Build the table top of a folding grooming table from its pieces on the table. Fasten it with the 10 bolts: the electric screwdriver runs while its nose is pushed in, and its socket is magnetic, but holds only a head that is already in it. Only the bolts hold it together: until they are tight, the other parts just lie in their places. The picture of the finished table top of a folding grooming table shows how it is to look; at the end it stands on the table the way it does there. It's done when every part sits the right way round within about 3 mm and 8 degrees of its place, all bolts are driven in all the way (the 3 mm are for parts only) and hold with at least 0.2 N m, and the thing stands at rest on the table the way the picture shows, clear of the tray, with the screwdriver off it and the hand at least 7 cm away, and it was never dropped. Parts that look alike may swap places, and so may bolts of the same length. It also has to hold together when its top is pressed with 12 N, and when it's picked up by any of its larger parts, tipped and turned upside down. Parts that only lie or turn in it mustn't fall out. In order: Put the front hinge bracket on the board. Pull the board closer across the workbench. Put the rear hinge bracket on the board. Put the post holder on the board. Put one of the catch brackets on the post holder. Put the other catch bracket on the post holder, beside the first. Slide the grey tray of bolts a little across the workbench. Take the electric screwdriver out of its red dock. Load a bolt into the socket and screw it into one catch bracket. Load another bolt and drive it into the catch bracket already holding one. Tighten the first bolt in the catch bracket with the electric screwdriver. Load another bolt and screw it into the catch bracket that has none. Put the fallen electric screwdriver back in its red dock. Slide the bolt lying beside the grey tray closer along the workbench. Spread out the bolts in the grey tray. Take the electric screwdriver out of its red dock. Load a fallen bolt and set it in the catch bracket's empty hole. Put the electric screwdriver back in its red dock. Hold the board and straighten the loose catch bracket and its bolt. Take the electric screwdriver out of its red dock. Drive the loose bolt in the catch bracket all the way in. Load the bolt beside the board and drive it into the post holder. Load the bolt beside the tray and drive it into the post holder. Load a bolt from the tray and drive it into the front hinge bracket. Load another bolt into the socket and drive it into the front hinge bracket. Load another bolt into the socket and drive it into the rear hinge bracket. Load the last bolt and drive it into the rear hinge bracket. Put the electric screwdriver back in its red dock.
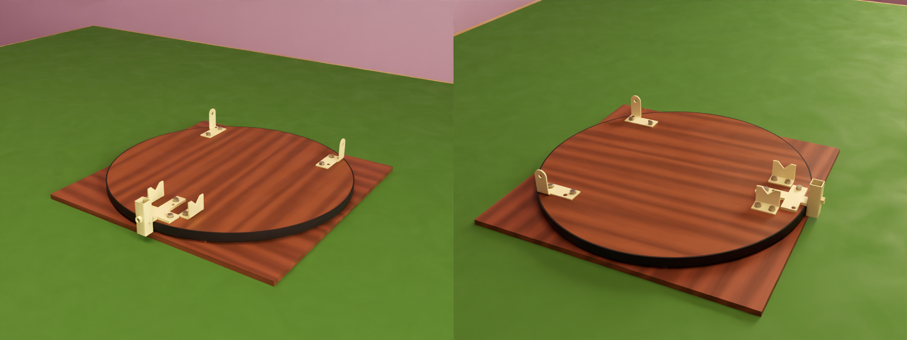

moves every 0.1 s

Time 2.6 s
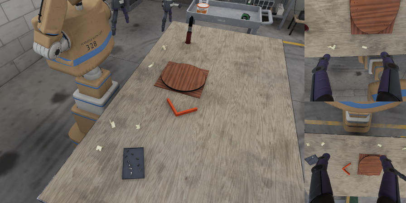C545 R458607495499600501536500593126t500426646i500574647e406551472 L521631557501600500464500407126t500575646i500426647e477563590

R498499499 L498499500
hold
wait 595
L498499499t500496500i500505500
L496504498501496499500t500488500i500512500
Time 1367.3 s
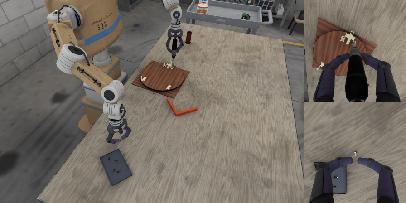C545 R460699386500600502584499554009t500487630i500512630e419603415 L533666537503600495600497504023t500520646i500480646e505574586

L498499501500491500500
L499499502500491500500
L499498502500491500500
L499498501500490500500
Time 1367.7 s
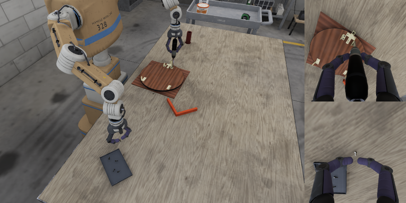C545 R460699386500600502584499554009t500487630i500512630e419603414 L533666536504600496598497517023t500520646i500480646e505575586

L499498501500490500500
L498498502500491500500
L498498502500491500500
L499498502500491500500
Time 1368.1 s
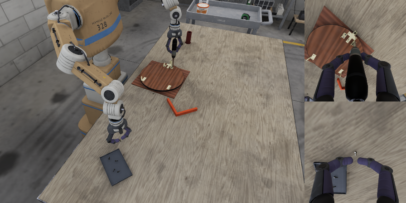C545 R460699386500600502584499554009t500487630i500512630e419603414 L533666536504600496595497531023t500520646i500480646e505576586

L499498502500492500500
hold
hold
hold
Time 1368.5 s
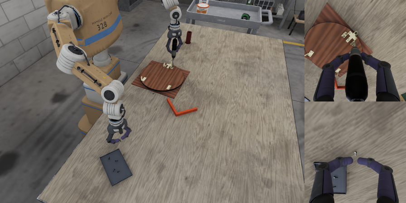C545 R460699386500600502584499554009t500487630i500512630e419603414 L533666536505600497593497538023t500520646i500480646e505577586

hold
L499498502500499500500
hold
hold
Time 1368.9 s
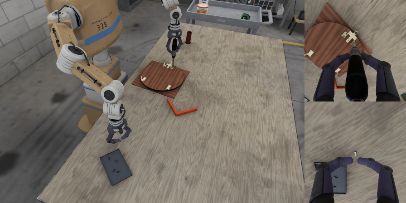C545 R460699386500600502584499554009t500487630i500512630e419603414 L533666536504600496592497538023t500520646i500480646e505577586

hold
hold
hold
hold
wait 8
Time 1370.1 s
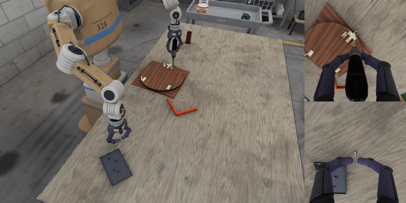C545 R460699386500600502584499554009t500487630i500512630e419603414 L533666536504600496592497538023t500520646i500480646e505577586

hold
hold
hold
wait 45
L499499502501495500500
